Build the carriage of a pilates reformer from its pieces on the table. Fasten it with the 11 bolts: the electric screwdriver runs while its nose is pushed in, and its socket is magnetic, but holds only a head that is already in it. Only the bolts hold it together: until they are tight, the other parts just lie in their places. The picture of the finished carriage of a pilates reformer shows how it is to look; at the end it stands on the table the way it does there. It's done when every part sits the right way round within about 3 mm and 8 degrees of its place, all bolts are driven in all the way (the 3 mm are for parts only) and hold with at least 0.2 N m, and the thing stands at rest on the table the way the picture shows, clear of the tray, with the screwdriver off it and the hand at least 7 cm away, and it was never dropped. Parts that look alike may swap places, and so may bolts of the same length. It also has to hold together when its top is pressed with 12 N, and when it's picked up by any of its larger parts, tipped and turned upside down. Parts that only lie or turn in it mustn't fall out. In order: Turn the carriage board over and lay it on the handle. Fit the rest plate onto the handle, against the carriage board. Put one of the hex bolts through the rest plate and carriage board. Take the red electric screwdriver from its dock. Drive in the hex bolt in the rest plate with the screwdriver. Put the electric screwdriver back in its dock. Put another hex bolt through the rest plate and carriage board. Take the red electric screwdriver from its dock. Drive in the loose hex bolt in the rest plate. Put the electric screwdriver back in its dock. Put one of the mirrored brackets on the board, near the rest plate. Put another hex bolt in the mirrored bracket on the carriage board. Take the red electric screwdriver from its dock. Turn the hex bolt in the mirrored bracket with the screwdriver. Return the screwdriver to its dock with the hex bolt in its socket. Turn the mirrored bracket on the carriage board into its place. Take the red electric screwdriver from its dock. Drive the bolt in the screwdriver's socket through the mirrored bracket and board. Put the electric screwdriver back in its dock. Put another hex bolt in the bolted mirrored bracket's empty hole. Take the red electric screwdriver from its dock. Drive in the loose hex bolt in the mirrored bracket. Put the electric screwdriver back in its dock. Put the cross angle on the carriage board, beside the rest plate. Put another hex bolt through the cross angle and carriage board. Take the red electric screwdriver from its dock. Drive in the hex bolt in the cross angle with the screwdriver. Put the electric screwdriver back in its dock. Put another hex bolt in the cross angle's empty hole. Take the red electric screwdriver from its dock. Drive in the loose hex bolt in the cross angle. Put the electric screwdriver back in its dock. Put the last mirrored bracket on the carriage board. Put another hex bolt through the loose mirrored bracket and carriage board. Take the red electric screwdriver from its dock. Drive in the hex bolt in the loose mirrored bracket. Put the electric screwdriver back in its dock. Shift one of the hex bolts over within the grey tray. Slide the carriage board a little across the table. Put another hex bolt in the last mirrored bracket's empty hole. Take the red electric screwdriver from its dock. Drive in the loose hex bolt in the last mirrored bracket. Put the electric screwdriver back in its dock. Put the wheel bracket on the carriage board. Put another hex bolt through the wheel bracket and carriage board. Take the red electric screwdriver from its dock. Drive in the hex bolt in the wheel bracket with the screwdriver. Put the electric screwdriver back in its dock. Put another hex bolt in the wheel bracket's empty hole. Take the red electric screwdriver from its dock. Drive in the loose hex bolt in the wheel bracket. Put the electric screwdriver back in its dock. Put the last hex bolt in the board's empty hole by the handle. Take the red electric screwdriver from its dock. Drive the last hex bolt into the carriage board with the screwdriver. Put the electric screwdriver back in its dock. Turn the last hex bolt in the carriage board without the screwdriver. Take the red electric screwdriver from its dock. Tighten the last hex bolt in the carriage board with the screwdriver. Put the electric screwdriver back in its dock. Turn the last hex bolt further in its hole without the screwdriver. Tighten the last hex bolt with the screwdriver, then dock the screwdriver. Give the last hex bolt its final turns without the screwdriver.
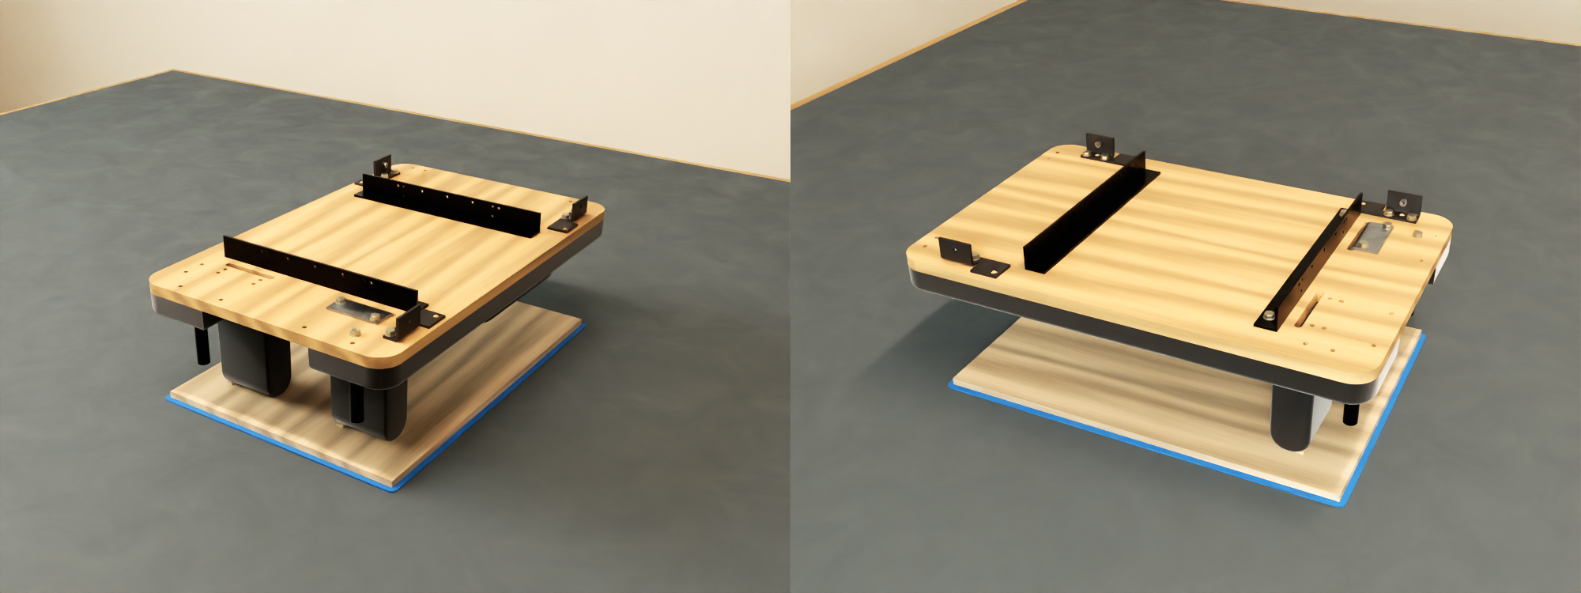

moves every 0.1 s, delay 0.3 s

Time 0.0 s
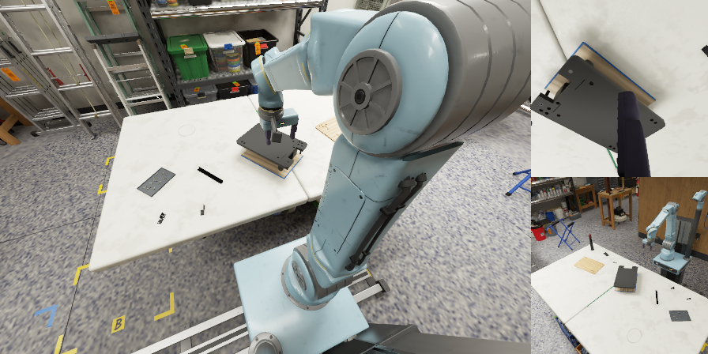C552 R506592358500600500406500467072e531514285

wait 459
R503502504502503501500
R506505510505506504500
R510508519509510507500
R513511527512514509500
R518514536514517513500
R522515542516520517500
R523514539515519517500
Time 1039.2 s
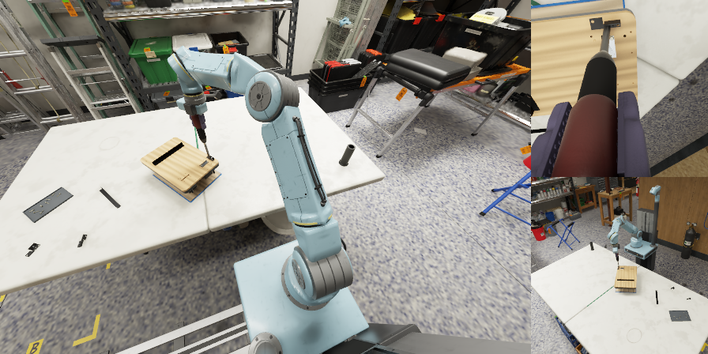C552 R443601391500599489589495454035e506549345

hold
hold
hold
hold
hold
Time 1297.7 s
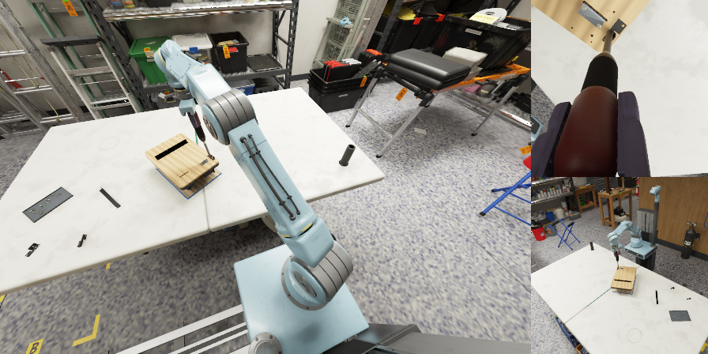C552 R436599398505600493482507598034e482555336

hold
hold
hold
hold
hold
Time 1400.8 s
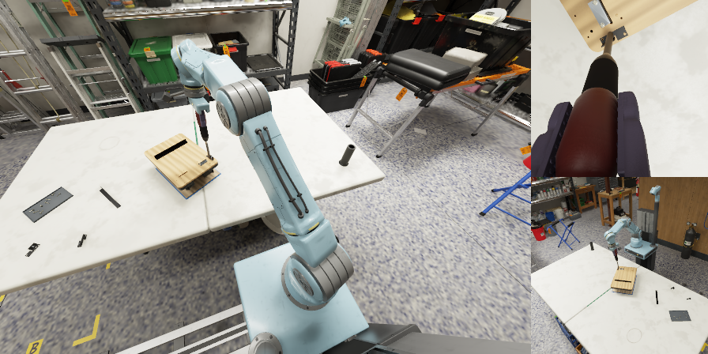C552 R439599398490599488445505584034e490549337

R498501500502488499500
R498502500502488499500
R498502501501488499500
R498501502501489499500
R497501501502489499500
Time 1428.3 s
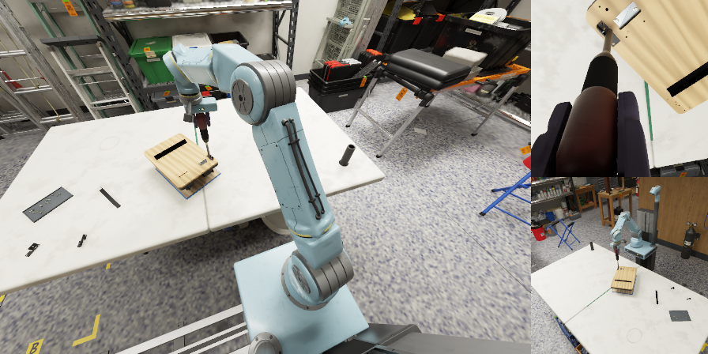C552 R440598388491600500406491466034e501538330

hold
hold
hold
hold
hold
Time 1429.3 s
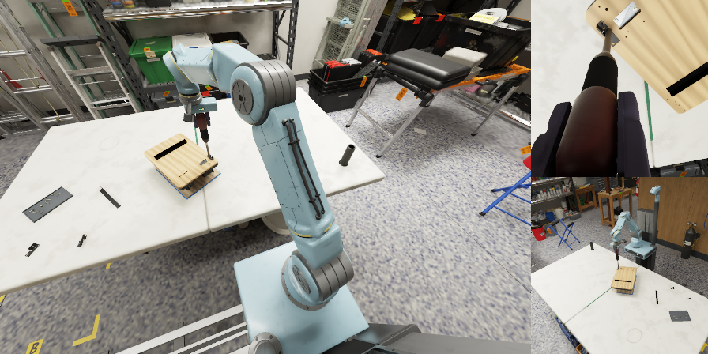C552 R440598388491600500406491466034e501538330

hold
hold
hold
hold
hold
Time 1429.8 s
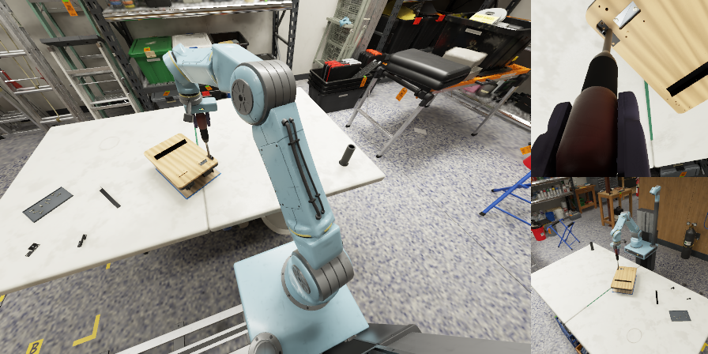C552 R440598388491600500406491466034e501538330

hold
hold
hold
hold
hold
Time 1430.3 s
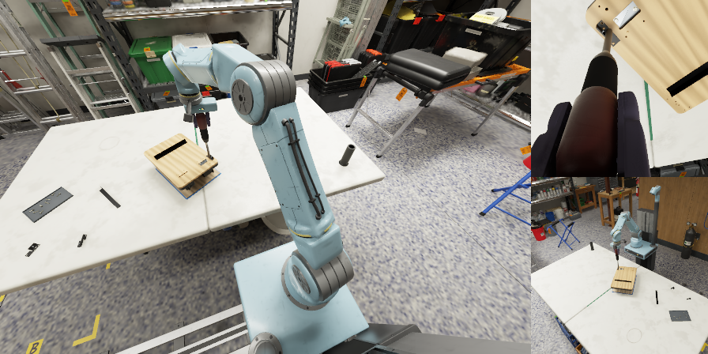C552 R440598388491600500406491466034e501538330

hold
hold
hold
hold
hold
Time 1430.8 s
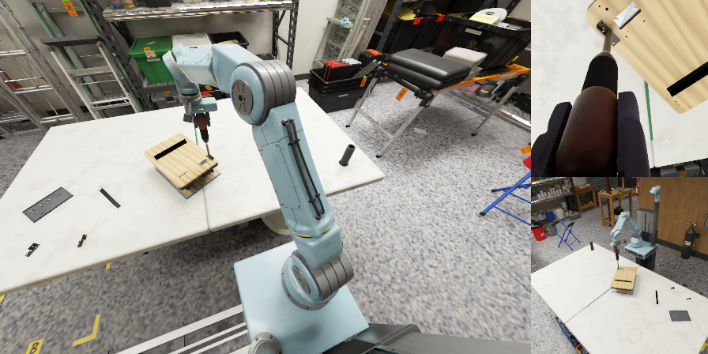C552 R440598388491600500406492466034e501538330

hold
hold
hold
hold
hold
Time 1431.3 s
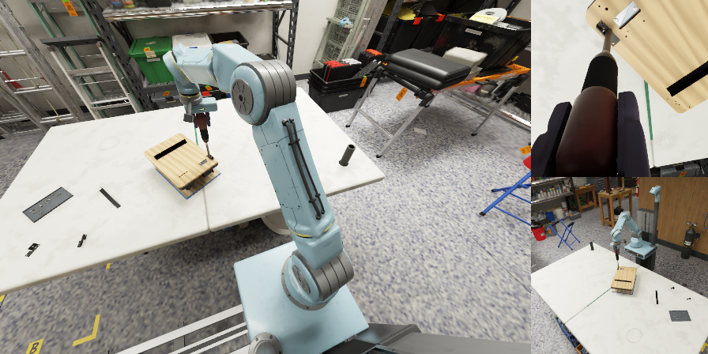C552 R440598388491600500406491466034e501538330

hold
hold
hold
hold
hold
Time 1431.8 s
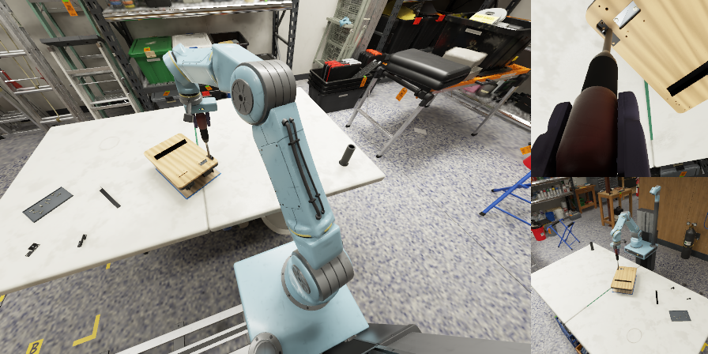C552 R440598388491600500406491466034e501538330

R499501500499500501500
hold
hold
hold
hold
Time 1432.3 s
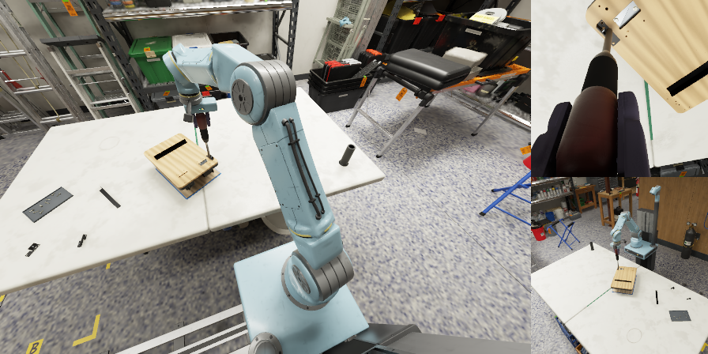C552 R440598388491600500406492466034e500538330

hold
hold
hold
R497501500499500500500
R496501500499500499500
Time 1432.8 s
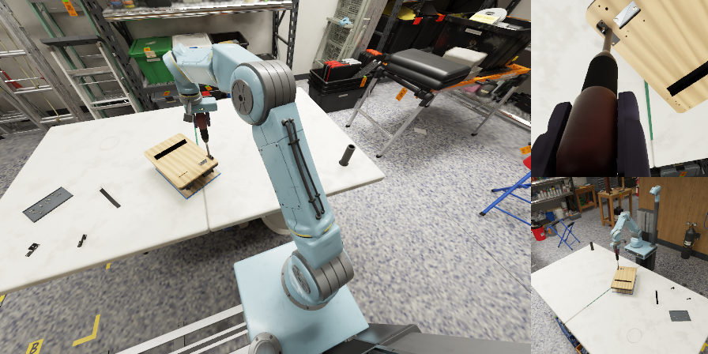C552 R440598388491600500406491466034e501538330

R495501500499500499500
R496501500499500499500
hold
hold
hold
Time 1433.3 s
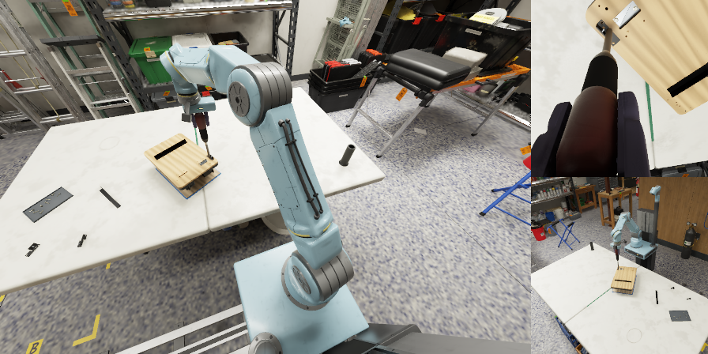C552 R439598389493600500406494466034e499540331

hold
hold
hold
hold
hold
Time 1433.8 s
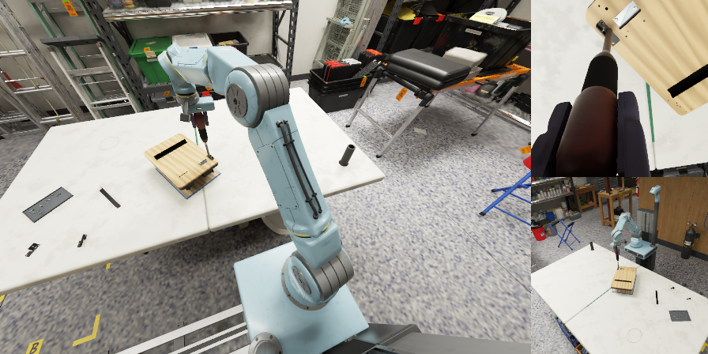C552 R438598389494600500406495466034e498540331

hold
hold
hold
hold
hold
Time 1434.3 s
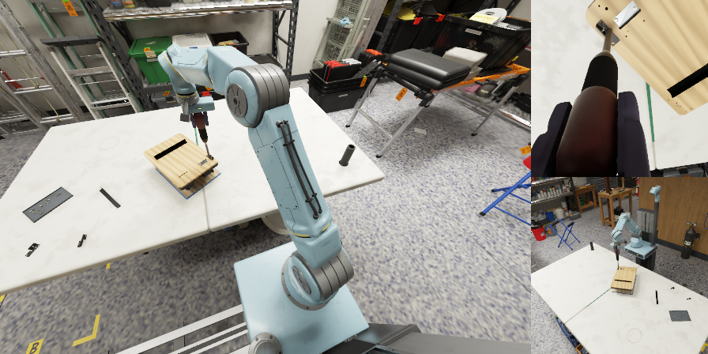C552 R438598389494600500406494466034e498540331

hold
hold
hold
hold
hold
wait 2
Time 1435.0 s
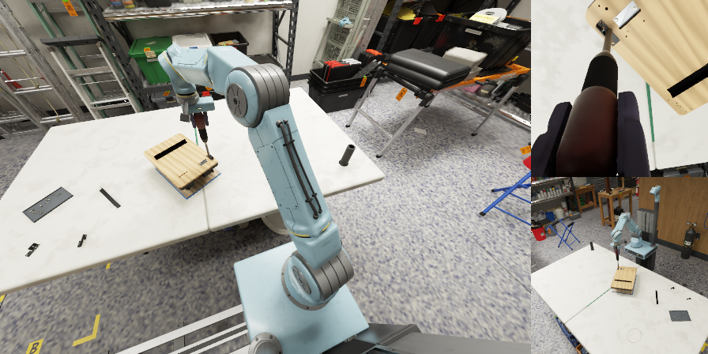C552 R438598389494600500406494466034e498540331

hold
hold
hold
hold
hold
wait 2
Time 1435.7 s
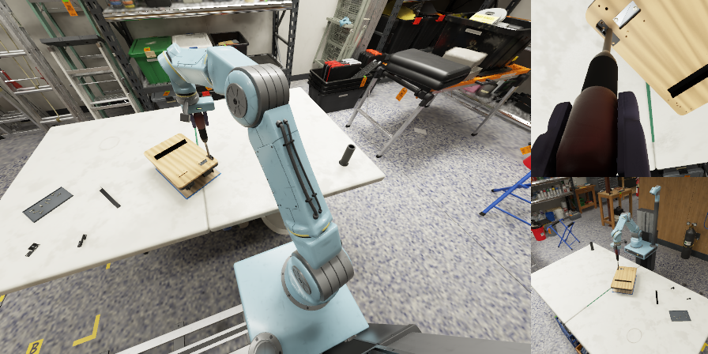C552 R438598389494600500406495466034e498540331

hold
hold
hold
hold
hold
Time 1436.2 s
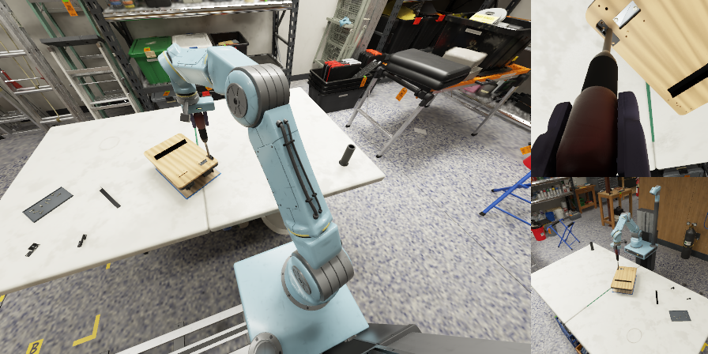C552 R438598389494600499406494466034e498540331

hold
hold
hold
hold
hold
hold
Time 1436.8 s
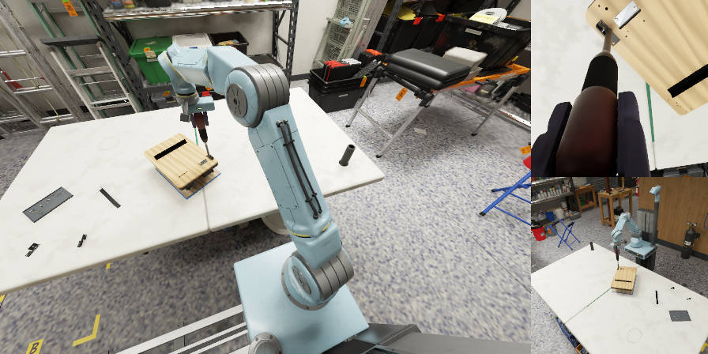C552 R438598389494600499406494466034e498540331

hold
hold
hold
hold
hold
R498501500
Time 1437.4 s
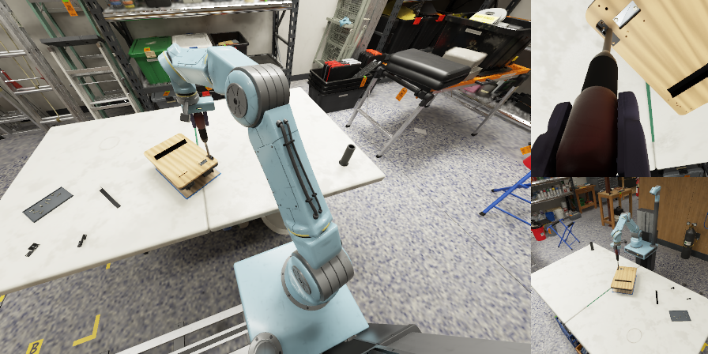C552 R438598389494600499406494466034e498540331

R497501500
R497502501499500500500
R496502501498500499500
R496501500
hold
hold
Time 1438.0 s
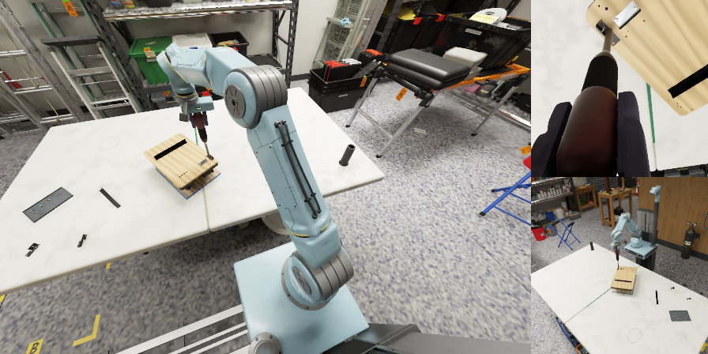C552 R438598389495600499406495466034e497541332

hold
hold
hold
hold
hold
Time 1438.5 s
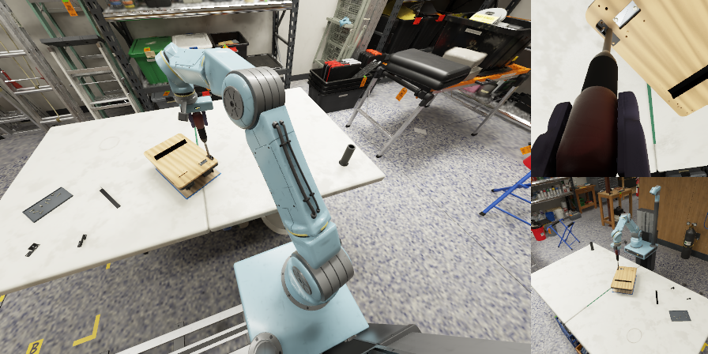C552 R437598389496600499406496466034e496542332

hold
hold
hold
hold
hold
hold
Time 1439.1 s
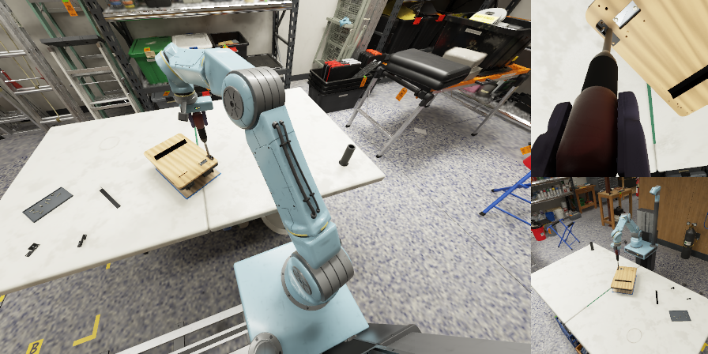C552 R437598389496600499406496466034e496542332

hold
hold
hold
hold
hold
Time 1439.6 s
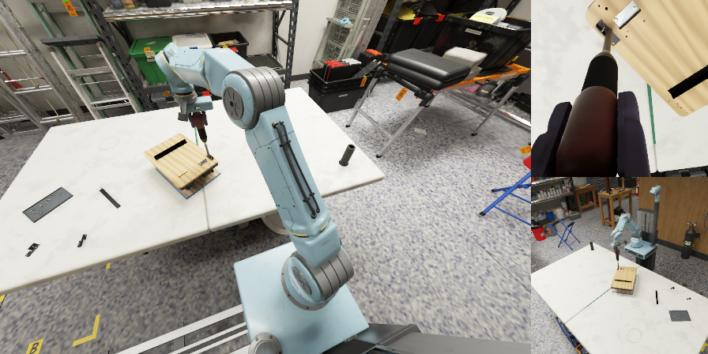C552 R437598389496600499406496466034e496542332

hold
hold
hold
hold
hold
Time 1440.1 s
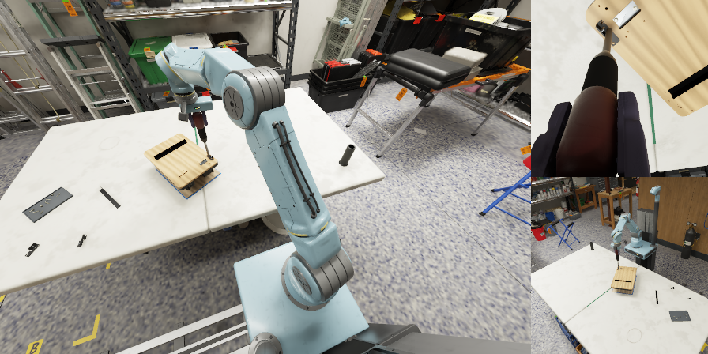C552 R437598389496600499406496466034e496542332

hold
hold
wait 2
R498502500499499500500
R497502500499499499500
R497502500
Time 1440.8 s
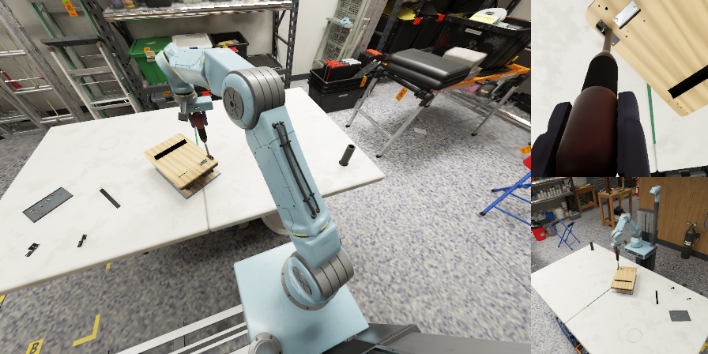C552 R437598389496600499406496466034e496542332

R497502500499500499500
hold
hold
hold
hold
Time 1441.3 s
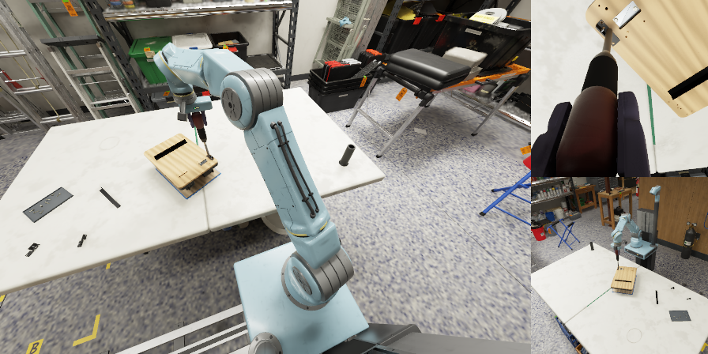C552 R437598389498600499406497466034e495542332

hold
hold
R498502500
hold
hold
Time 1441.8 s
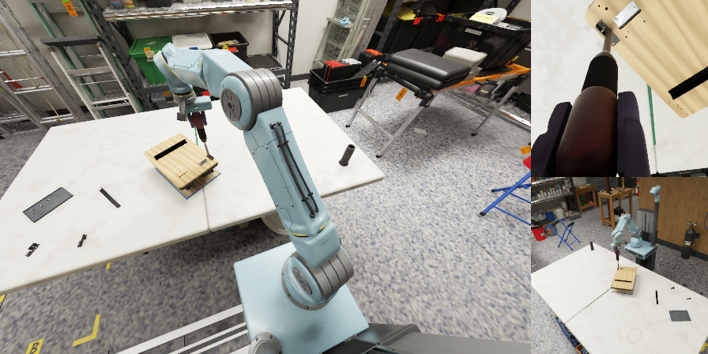C552 R437598389498600499406497466034e495543332

hold
hold
hold
hold
hold
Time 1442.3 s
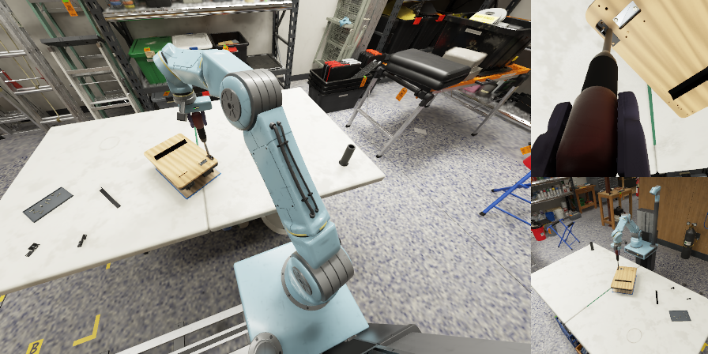C552 R437598389498600499406497466034e495543332

hold
hold
hold
hold
hold
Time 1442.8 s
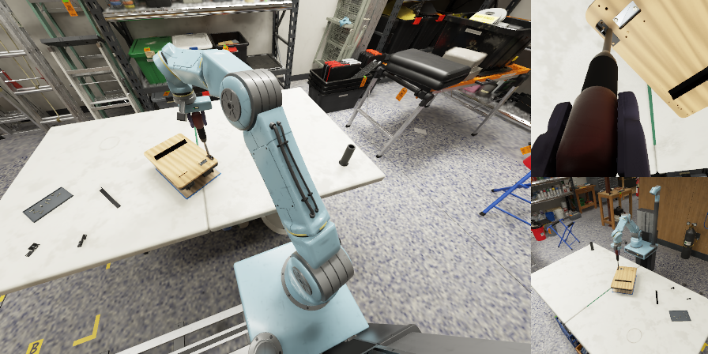C552 R437598389498600499406498466034e495543332

hold
hold
hold
hold
hold
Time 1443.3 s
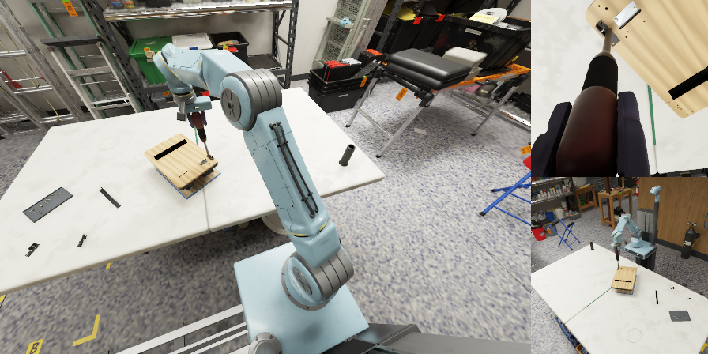C552 R437598389498600499406498466034e495543332

hold
hold
R497501500
R496502500499500499500
R496502501
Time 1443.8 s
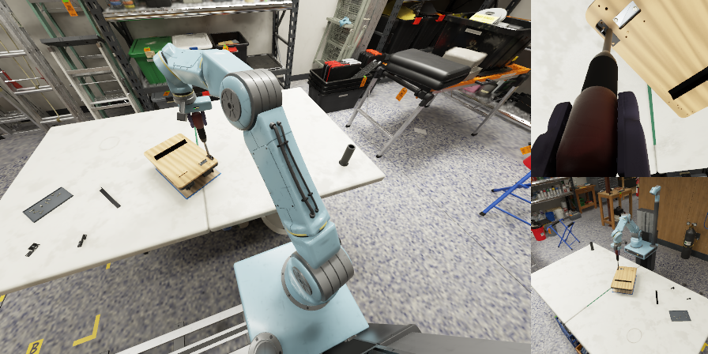C552 R437598389498600498406497466034e495543332

R496501501499499499500
R497501500
hold
R498502500499500500500
hold
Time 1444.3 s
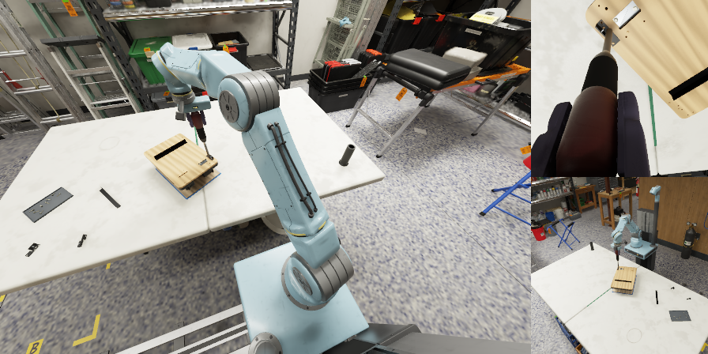C552 R436598389499600498406499466034e493544333

hold
hold
hold
hold
hold
